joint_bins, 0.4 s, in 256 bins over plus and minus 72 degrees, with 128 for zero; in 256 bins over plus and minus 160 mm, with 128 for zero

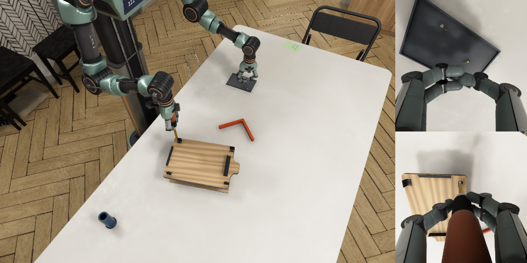R joints -3 13 116 17 -112 -107, 387 -270 234, 0 6 -100, -40 91 6, 18, tips 0 -18 145, 12 16 146, -12 18 146. L joints 16 4 58 3 -74 -150, 481 271 37, 0 1 -100, 85 53 0, 0, tips 0 5 129, 12 -3 130, -12 -4 129. Torso joints 900. Base. Camera 828 -720 1088, -32 45 -83, 86 52 -5

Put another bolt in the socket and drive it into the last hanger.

128 128 128 128 128 128 7 128 128 128 128 128 128 128 128 128 128 128 128 128 128 128 22 128 135 129 128 121 128 128 123 128 128 128 128 128
